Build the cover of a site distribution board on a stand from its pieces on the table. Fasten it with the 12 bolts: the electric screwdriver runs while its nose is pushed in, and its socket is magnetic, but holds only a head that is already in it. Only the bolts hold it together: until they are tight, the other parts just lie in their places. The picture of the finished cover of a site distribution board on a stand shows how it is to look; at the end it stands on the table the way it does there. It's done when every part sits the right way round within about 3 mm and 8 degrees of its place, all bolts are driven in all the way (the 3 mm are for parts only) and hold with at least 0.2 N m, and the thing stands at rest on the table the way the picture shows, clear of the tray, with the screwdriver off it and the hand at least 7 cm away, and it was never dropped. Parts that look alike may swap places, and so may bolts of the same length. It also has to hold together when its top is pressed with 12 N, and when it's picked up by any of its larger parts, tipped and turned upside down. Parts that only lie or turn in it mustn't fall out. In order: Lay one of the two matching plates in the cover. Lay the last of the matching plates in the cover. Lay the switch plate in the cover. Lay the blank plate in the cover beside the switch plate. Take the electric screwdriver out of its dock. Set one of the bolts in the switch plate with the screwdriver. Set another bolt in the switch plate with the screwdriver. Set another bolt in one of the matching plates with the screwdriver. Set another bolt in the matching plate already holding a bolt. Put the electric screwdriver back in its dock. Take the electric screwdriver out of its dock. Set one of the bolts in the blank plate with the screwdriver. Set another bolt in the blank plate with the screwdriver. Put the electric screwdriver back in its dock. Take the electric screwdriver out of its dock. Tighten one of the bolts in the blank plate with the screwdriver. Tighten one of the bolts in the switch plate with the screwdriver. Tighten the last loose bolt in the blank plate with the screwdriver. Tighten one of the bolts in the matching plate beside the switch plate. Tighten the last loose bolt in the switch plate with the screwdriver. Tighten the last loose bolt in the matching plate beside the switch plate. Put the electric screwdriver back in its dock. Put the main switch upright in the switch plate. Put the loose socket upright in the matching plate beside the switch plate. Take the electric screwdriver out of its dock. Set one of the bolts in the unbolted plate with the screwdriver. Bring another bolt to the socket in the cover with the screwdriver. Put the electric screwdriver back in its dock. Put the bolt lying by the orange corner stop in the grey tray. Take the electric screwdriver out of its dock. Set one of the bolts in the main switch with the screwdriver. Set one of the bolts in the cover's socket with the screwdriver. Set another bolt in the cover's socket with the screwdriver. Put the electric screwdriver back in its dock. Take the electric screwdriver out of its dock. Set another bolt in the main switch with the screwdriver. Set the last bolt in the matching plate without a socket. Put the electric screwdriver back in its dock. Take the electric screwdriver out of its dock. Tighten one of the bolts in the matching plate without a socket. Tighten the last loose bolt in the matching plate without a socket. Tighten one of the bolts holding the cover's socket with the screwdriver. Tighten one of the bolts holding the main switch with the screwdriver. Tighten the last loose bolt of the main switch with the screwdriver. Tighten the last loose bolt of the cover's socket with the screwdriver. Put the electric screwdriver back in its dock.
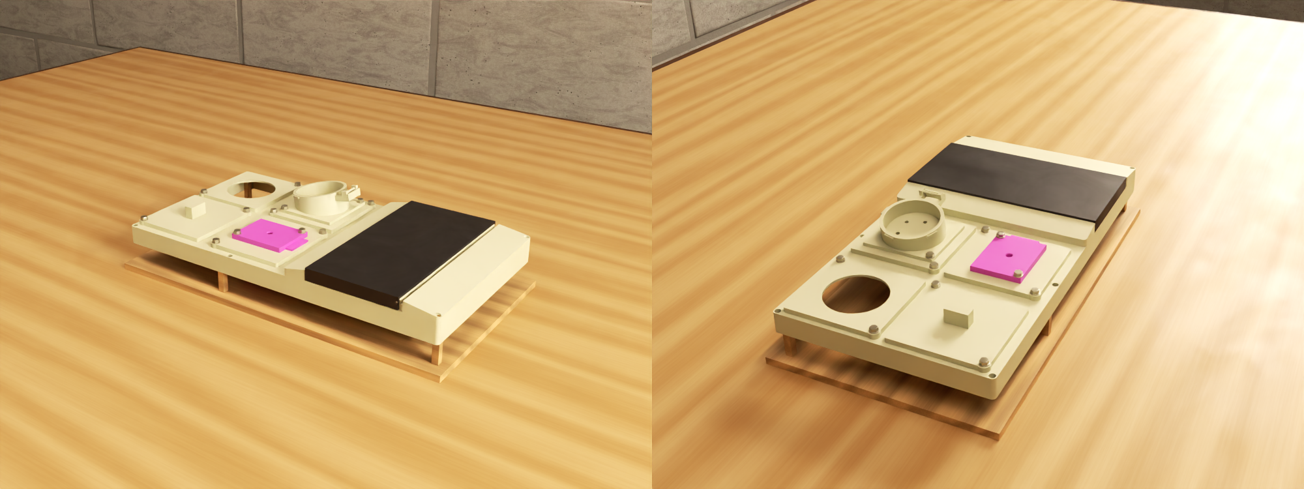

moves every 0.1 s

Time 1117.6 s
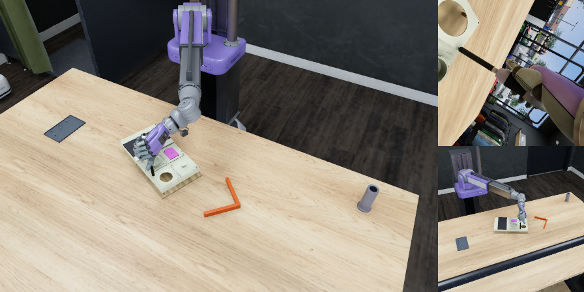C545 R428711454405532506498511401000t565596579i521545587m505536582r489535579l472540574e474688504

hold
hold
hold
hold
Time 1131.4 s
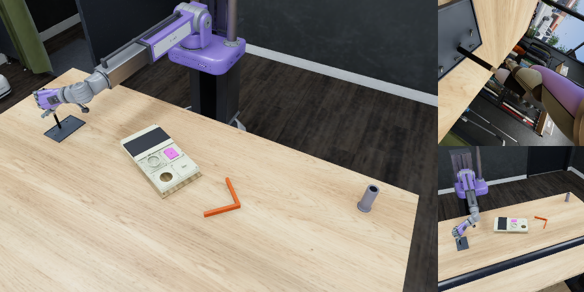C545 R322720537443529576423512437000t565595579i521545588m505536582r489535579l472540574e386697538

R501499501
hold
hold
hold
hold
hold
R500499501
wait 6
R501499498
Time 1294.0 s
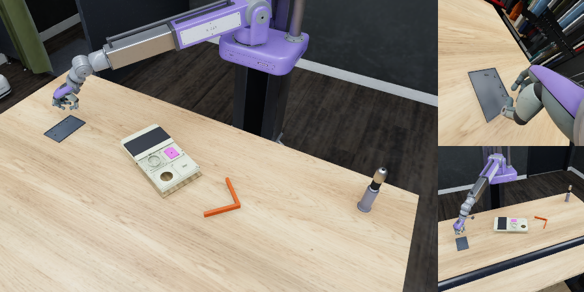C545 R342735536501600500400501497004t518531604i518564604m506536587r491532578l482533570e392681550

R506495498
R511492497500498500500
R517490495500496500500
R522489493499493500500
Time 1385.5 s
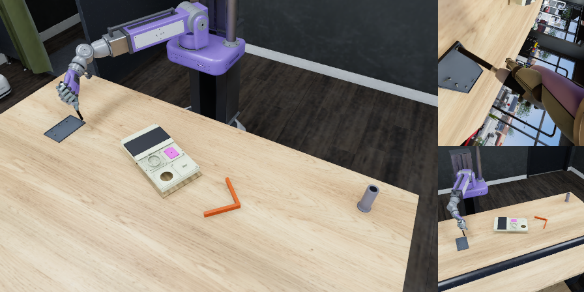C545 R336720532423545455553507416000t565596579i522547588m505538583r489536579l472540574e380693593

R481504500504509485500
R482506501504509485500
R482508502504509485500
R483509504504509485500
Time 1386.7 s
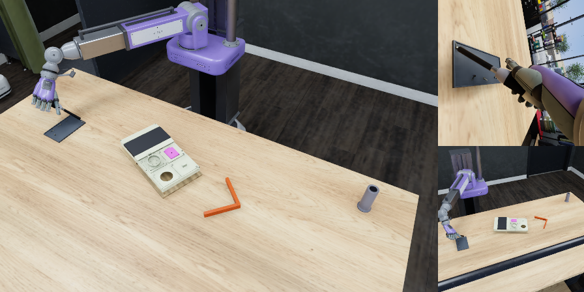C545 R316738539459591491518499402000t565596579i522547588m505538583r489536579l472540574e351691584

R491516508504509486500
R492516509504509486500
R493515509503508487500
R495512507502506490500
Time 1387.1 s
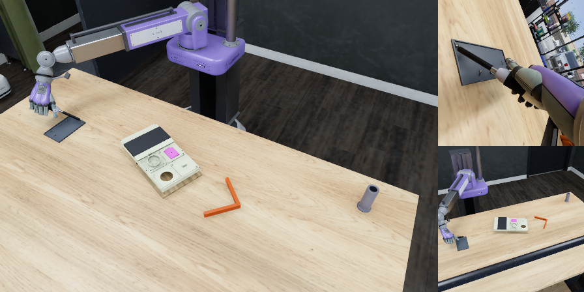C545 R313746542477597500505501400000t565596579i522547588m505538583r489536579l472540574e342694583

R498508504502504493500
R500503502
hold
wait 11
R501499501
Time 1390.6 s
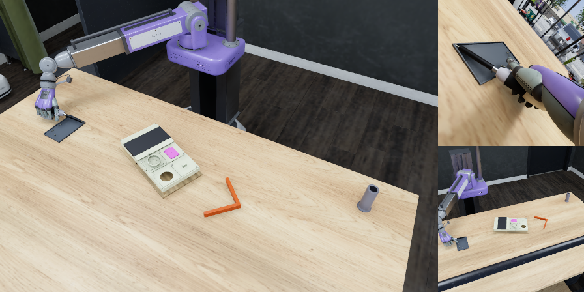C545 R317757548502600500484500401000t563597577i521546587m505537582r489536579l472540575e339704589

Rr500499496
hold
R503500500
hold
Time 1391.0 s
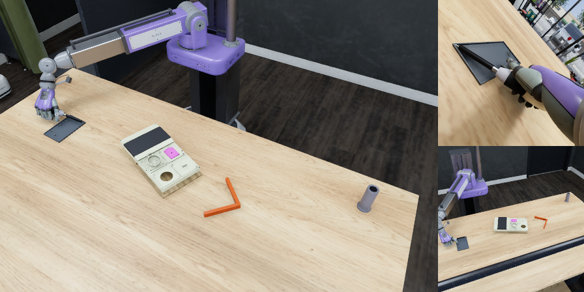C545 R317757548503600500484500401000t563597577i521546587m505537582r489536579l472540575e339705588

Ri500498496
hold
hold
R501497500501500504500
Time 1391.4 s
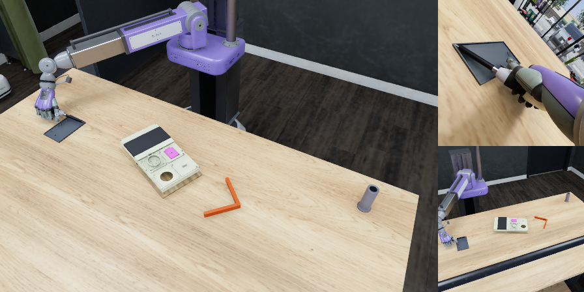C545 R317757548503600500484500401000t563597578i521546587m505537582r489536579l472540575e339705588

R500492500501500505500
R499490500501499506500m500499495
R499489499502499506500
R497488498502499506500
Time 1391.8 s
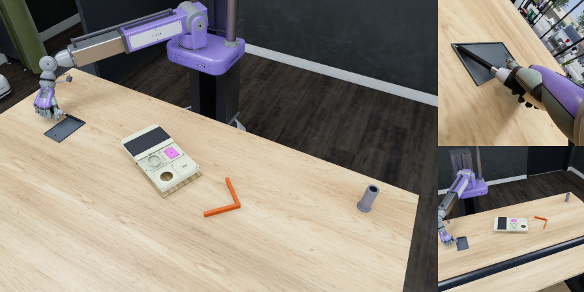C545 R316754548497600502485501401000t564596578i521546587m505537582r489536579l472540575e341702588

R495487497501498506500
R494483497501496508500
R494479496502495510500
R495479496502495509500
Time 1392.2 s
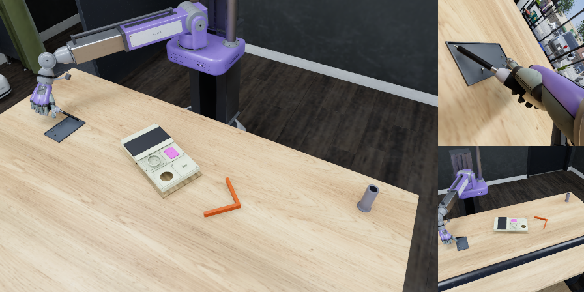C545 R313748546485599503489502401000t564596578i521546587m505537582r489536579l472540575e342696585

R497483497501496506500
R499490499501498503500
hold
R501498501
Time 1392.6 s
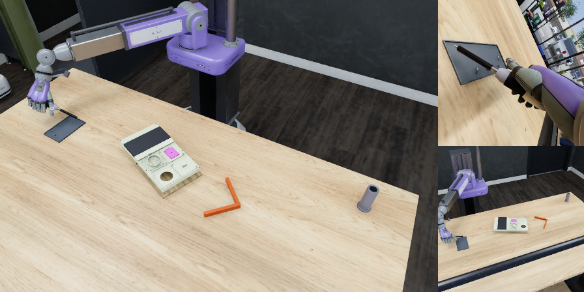C545 R312743545479598504493503400000t564596578i521546587m505537582r489536579l472540575e343693584

hold
hold
hold
hold
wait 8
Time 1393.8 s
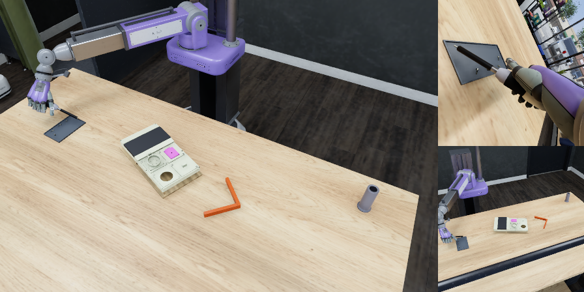C545 R312744545479598504493503400000t564596578i521546587m505537582r489536579l472540575e343693584

hold
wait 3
R501495500
R502491499
R506485496501499501500
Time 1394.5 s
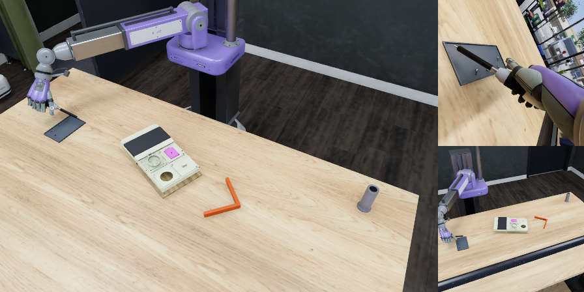C545 R312742545479598504493503400000t564596578i521546587m505537582r489536579l472540575e343691584

R511481491501499502500
R517476485502498504500
R522471480503498506500
R528470475504497508500
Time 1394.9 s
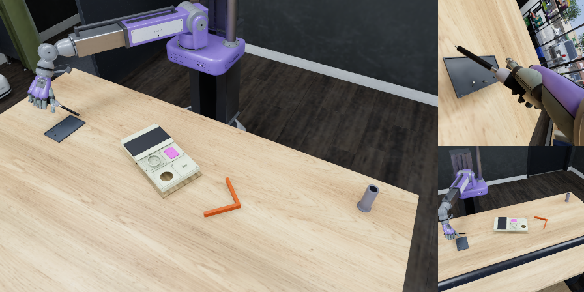C545 R319733539473596507495506400000t564596578i521546587m505537582r489536579l472540575e351683578

R532471472505496509500
R534472470504495509500
R534473470503495509500
R535477470503495510500
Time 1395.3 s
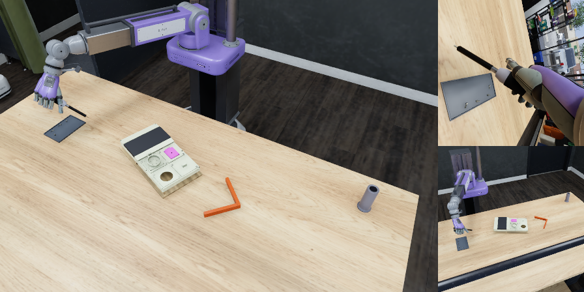C545 R332721527460591511500512401000t564596578i521546587m505537582r489536579l472540575e367674566

R537480469502495510500
R538484471501495510500
R539485472501494511500
R541486473500493512500
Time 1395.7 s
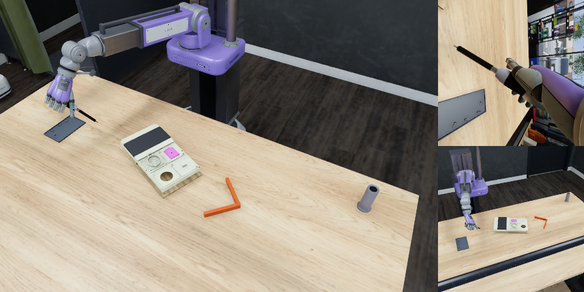C545 R347714513445583510506515401000t565596578i521546587m505537582r489536579l472540575e386670555

R543487474500493511500
R544487475499493511500
R545488476498493511500
R545489477498492511500
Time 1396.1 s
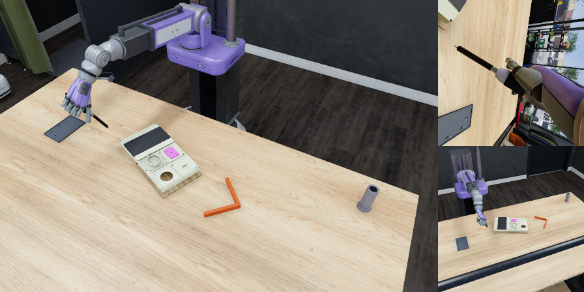C545 R365709502430572503513516402000t565596578i521546587m505537582r489536579l472540575e406670549

R544490479498492510500
R544491480497492510500
R546492483496492510500
R548492486496491509500
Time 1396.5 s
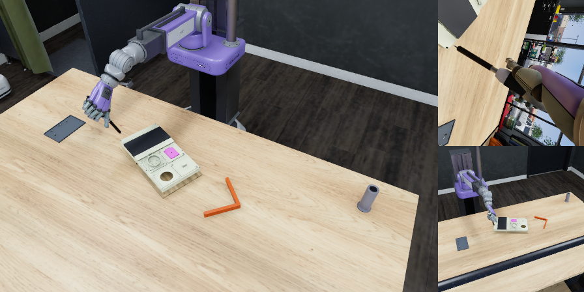C545 R384705492420560491522515404000t565596578i521546587m505537582r489536579l472540575e425672546

R549491488496491509500
R549491488496491509500
R551492488495490509500
R552493488495490509500
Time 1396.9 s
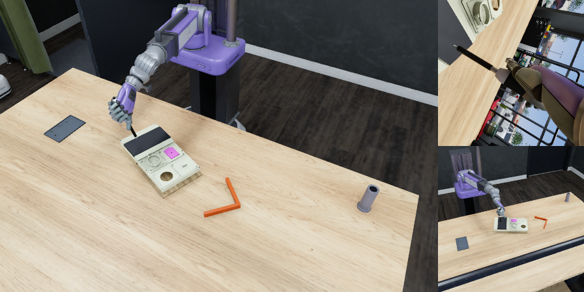C545 R405702486415547477533513406000t565596578i521545587m505537582r489536579l472540575e443675547

R551495489495491508500
R550497492495491507500
R547499494495491506500
R540502494496493505500
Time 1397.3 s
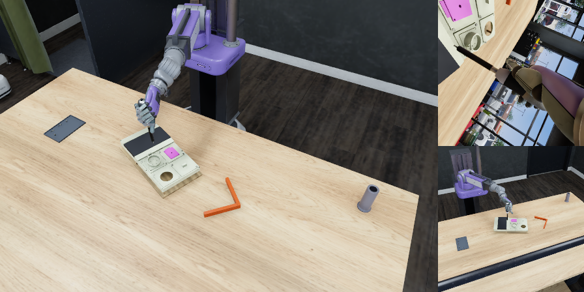C545 R427700481414534463543511410000t565596578i521545587m505537582r489536579l472540575e459679549

R533505493498495503500
R524508493499496502500
R515508495
R508506498
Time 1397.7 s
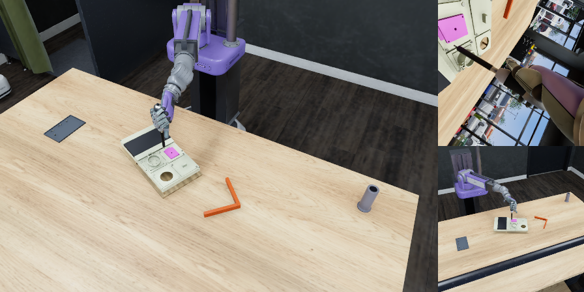C545 R438704478414529457547511413000t565596578i521545587m505537582r489536579l472540575e467684548

R503504500
hold
hold
hold
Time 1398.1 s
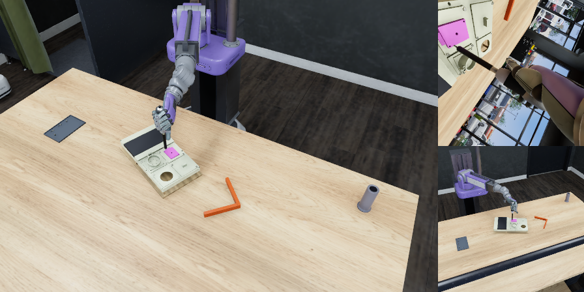C545 R439705477415529457548511413000t565596578i521545587m505537582r489536579l472540575e468685548

hold
hold
hold
hold
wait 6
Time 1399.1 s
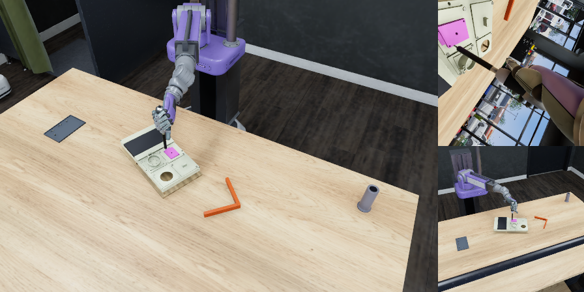C545 R439705477415530457548511413000t565596578i521545587m505537582r489536579l472540575e467685548

R499499502
R499500502
hold
R499500501
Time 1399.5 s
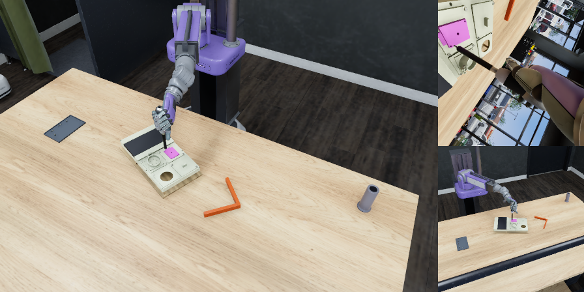C545 R439705478415530457548511413000t565596578i521545587m505537582r489536579l472540575e467685548

R499500501
R499501501
hold
R500500501
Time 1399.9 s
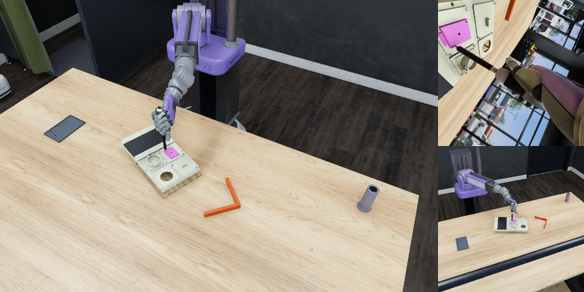C545 R438706478415529457548511413000t565596578i521545587m505537582r489536579l472540575e467686548

hold
R500500502
hold
hold
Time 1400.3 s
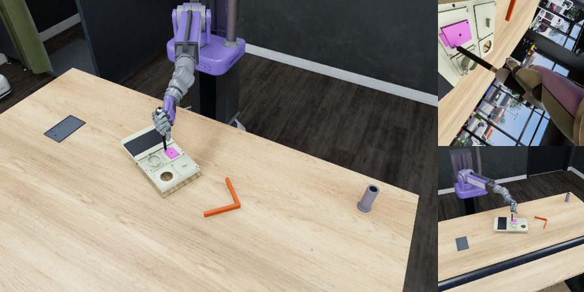C545 R438707478415529457548511413000t565596578i521545587m505537582r489536579l472540575e467686548

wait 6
R500499501
hold
hold
hold
hold
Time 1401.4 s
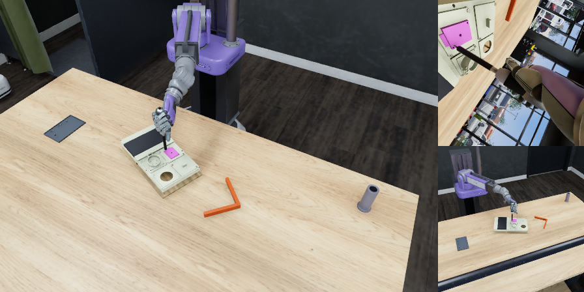C545 R439707478415529457548511413000t565596578i521545587m505537582r489536579l472540575e467686548

R499499501
hold
hold
hold
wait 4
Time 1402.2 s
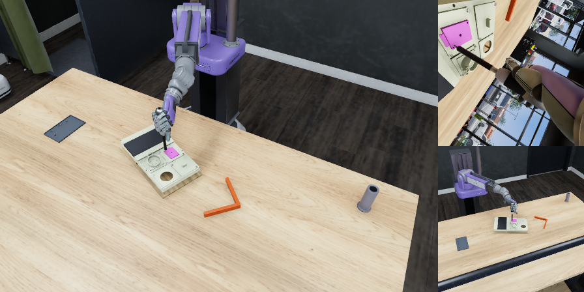C545 R438707478415530457548511413000t565596578i521545587m505537582r489536579l472540575e467686548

R500498501
R498498501
R497498501
R497498501
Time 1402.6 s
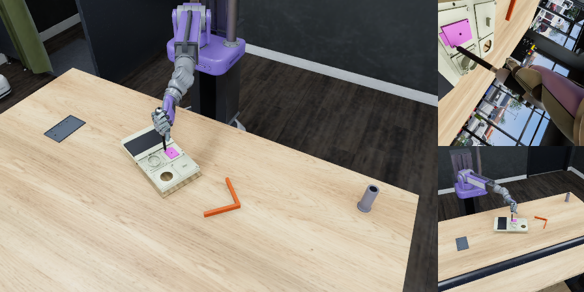C545 R438707478415530457548511413000t565596578i521545587m505537582r489536579l472540575e467686548

R499499501
hold
R500500501
hold
